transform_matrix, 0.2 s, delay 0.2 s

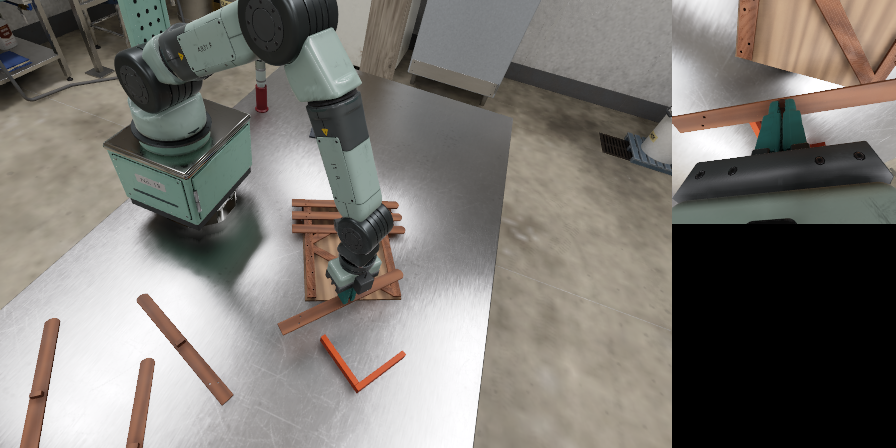R 478 -148 85, 0 -1 -100, 62 79 0, 7. Camera 527 -560 773, -16 64 -75, 92 37 12
matrix: -0.788 0.615 0.004 0.478 0.615 0.788 -0.006 -0.148 -0.007 -0.002 -1.000 0.085; gripper: 0.007

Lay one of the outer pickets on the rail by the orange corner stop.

matrix: -0.578 0.816 0.002 0.489 0.816 0.578 -0.004 -0.108 -0.004 -0.001 -1.000 0.078; gripper: 0.000
